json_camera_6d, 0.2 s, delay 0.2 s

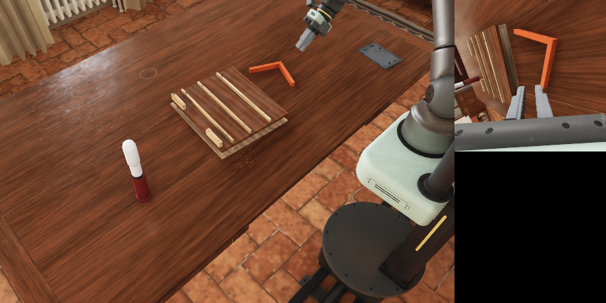R 268 -382 1403, -57 77 27, 60 16 78, 15. Base. Camera 963, 0 -63 -77
{"arm": {"position": [0.268, -0.382, 1.403], "rotation": [-0.562, -0.612, 0.556, 0.599, 0.163, 0.784], "gripper": 0.015}, "base": [0.000, 0.000, 0.000]}

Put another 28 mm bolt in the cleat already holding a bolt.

{"arm": {"position": [0.343, -0.401, 1.425], "rotation": [-0.372, -0.523, 0.767, 0.721, 0.358, 0.593], "gripper": 0.017}, "base": [0.000, 0.000, 0.000]}
